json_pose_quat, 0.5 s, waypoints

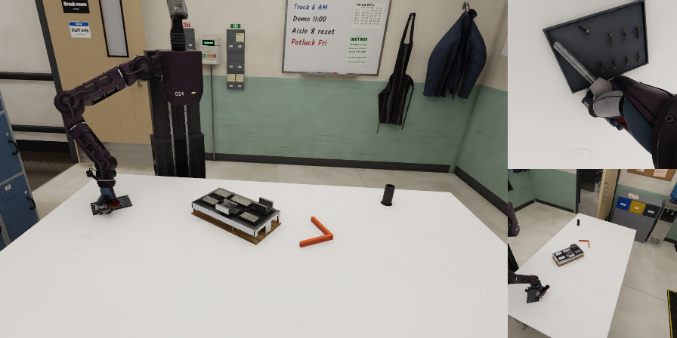R 303 -424 15, 50 -62 -60, -21 58 -78, 0, tips 31 55 85, 16 28 62, 4 27 62, -7 23 59, -18 23 58. Base. Camera 1461 -366 671, -81 43 -41, 46 89 2
{"arm": {"position": [0.303, -0.424, 0.015], "rotation": [0.191, -0.210, 0.869, -0.405], "gripper": 0.000, "thumb": [0.031, 0.055, 0.085], "index": [0.016, 0.028, 0.062], "middle": [0.004, 0.027, 0.062], "ring": [-0.007, 0.023, 0.059], "little": [-0.018, 0.023, 0.058]}, "base": [0.000, 0.000, 0.000]}

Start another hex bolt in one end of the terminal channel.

{"arm": {"position": [0.301, -0.437, 0.016], "rotation": [0.172, -0.165, 0.879, -0.412], "thumb": [0.028, 0.058, 0.084], "index": [0.019, 0.039, 0.045], "middle": [0.004, 0.037, 0.047], "ring": [-0.008, 0.035, 0.042], "little": [-0.019, 0.035, 0.038]}}
